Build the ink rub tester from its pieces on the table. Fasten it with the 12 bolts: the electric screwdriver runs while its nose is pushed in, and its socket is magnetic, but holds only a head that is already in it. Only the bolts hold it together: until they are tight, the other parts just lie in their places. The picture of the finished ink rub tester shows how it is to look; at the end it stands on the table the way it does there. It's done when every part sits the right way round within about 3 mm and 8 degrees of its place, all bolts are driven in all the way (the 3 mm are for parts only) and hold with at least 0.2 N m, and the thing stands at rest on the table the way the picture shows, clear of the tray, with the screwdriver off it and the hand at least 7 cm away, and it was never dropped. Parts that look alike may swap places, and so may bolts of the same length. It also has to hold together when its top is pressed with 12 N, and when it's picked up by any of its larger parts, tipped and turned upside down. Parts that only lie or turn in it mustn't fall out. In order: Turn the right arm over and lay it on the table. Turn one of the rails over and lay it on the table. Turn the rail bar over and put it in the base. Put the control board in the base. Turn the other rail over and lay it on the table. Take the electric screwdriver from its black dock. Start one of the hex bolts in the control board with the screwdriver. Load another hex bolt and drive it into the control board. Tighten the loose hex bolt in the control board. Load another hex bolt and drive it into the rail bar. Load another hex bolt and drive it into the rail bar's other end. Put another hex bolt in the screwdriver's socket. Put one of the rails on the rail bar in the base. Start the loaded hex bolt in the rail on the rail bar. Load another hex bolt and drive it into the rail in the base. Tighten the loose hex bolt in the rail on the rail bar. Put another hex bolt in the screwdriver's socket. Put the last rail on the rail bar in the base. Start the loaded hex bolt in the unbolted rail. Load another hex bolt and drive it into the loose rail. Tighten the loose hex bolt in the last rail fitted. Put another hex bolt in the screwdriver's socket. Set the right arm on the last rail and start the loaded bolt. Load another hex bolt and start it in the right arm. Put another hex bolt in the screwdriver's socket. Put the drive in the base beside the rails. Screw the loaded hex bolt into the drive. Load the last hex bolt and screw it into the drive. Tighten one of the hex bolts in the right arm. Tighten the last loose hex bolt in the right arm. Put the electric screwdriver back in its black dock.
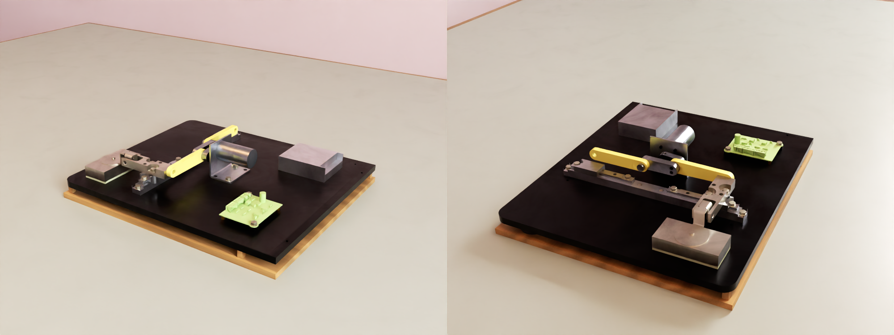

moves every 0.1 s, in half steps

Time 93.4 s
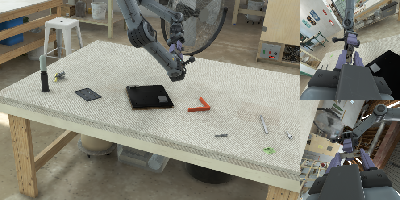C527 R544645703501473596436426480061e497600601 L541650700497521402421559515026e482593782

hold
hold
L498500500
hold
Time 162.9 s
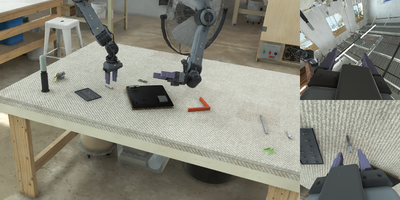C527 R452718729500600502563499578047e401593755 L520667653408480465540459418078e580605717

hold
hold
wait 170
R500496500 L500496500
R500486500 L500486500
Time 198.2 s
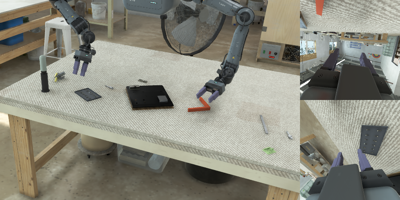C527 R407694694480589459559545568047e365602773 L585697649437539433572498431068e633598712

R444464457484500507500 L606522502531476486497
R459472466487500506500 L606522503531476486507
R473482479491500504500 L606524503531478486500
R485492491 L605526504532478488500
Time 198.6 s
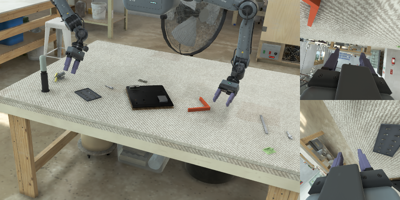C527 R397687686476583450556554563047e363598777 L609702650453560435583505445065e634587707

R494498496 L605524504532478488497
L604522502531478486507
L605522500531478486505
L606522502531478486500
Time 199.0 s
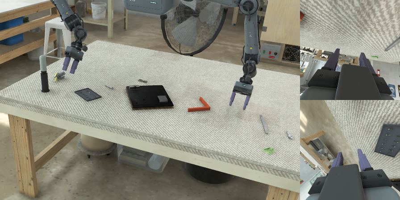C527 R396687686476583450556554563047e363598777 L632707651470578445592509462062e633581703

L605518504531478486506
L605516504531478486500
L604520502532478488500
L597522503530478489500
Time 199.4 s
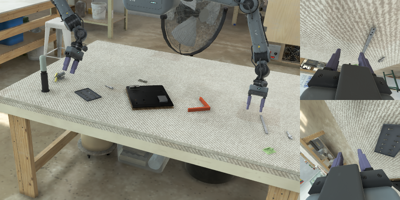C527 R396687686476583450556554563047e363598777 L656711652485591461598507480058e633581703

L589518503527480488500
L567512503522486490500
L543506503513492494500
L521504504507496497503
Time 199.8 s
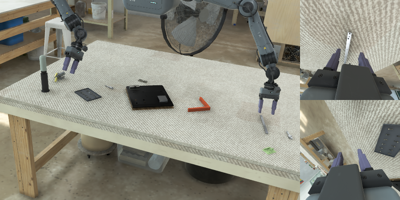C527 R396687686476583450556554563047e363598777 L671713653495597475600503492058e633587704

hold
hold
L501500497499500498500
L502500499499500498496
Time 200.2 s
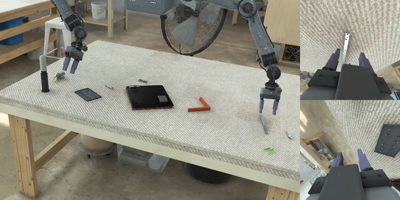C527 R396687686476583450556554563047e363598777 L672713654496597477600502492061e633587704

hold
hold
L500500500500500500506
hold
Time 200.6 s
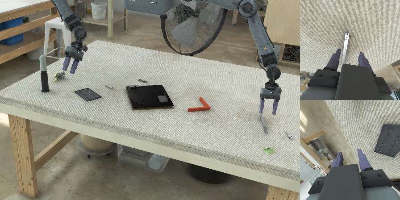C527 R396687686476583450556554563047e363598777 L672713654496597476600502492057e633587704

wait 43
L493502499
L484504498501500502488
L479512496
L478520494503500501468
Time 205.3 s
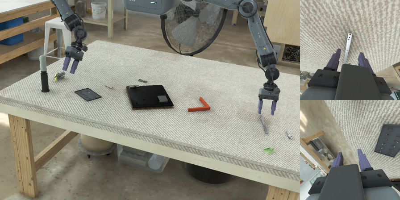C527 R396687686476583450556554563047e363598777 L669715653496597477600503492057e633587704

L485526496503500501500
L493526494501500502464
L498524496
L500520496
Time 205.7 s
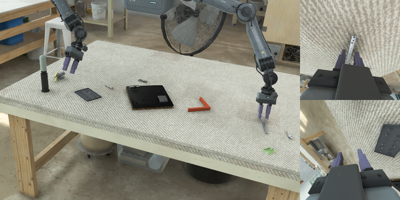C527 R396687686476583450556554563047e363598777 L667720652495597478600504492021e631594705

L500516496
L499512498
L499510498
L499506498
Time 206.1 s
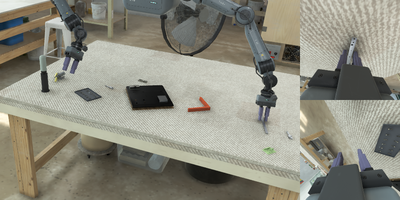C527 R396687686476583450556554563047e363598777 L667723652494597478600504492021e630598705

L501504497
L502504499
hold
L501502502500500500479
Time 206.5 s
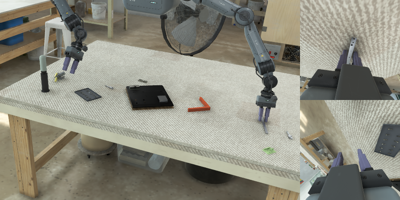C527 R396687686476583450556554563047e363598777 L667724651495597478600504492021e630600705

hold
hold
hold
hold
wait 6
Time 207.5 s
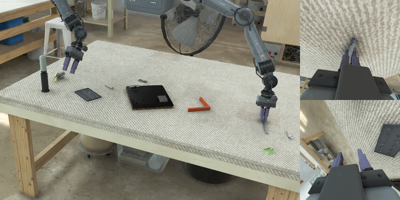C527 R396687686476583450556554563047e363598777 L667724651495597478600504492011e630600705

hold
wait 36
L497496499
L497484499
L496468500500498500500
